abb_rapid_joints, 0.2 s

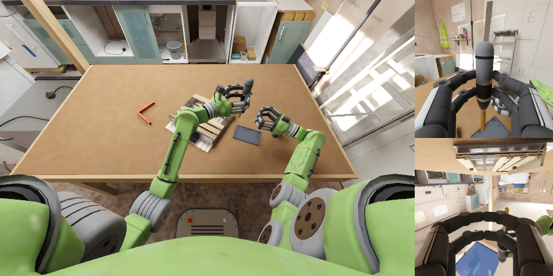R joints 36 -13 61 44 128 -113 -141, 560 -238 932, 56 83 2, -83 56 0, 0, tips 18 -6 129, 18 5 129, -18 6 130, -18 -7 130. L joints -21 -26 69 74 71 -53 56, 543 -148 1061, 52 -85 -1, -85 -52 -1, 23, tips 18 20 145, 18 -19 145, -18 -19 145, -18 20 146. Torso joints 618. Base. Head 0 58. Camera 102 -2 1450, 53 0 -85, 0 -100 0
T_ROB_R: MoveAbsJ [36.2,-12.7,60.9,43.9,128.0,-112.8,-140.8], vmax, fine, tool0;
T_ROB_R: g_MoveTo 0.0;
T_ROB_R: Set_thumb [18.4,-6.2,129.3];
T_ROB_R: Set_index [18.4,4.6,129.3];
T_ROB_R: Set_middle [-18.4,6.3,129.6];
T_ROB_R: Set_ring [-18.4,-6.6,129.6];
T_ROB_L: MoveAbsJ [-21.5,-25.7,69.2,74.5,71.3,-53.1,55.5], vmax, fine, tool0;
T_ROB_L: g_MoveTo 22.7;
T_ROB_L: Set_thumb [18.3,19.9,145.3];
T_ROB_L: Set_index [18.4,-18.8,145.4];
T_ROB_L: Set_middle [-18.4,-18.6,145.3];
T_ROB_L: Set_ring [-18.4,20.1,145.8];
Set_torso [617.6];
Set_base [0.0,0.0,0.0];
Set_head [0.0,57.9];

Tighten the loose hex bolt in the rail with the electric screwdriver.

T_ROB_R: MoveAbsJ [36.6,-17.1,67.7,49.1,114.1,-104.4,-137.1], vmax, fine, tool0;
T_ROB_R: Set_thumb [18.4,0.1,125.7];
T_ROB_R: Set_index [18.4,-4.7,123.2];
T_ROB_R: Set_middle [-18.4,-3.6,123.2];
T_ROB_R: Set_ring [-18.4,4.0,122.9];
T_ROB_L: MoveAbsJ [-11.3,-24.4,63.3,74.4,93.4,-69.3,46.2], vmax, fine, tool0;
T_ROB_L: g_MoveTo 8.1;
T_ROB_L: Set_thumb [17.7,-9.5,131.1];
T_ROB_L: Set_index [17.4,23.2,119.4];
T_ROB_L: Set_middle [-18.4,24.2,116.6];
T_ROB_L: Set_ring [-18.4,-23.5,120.4];
Set_torso [619.7];
Set_base [-0.1,0.0,0.0];
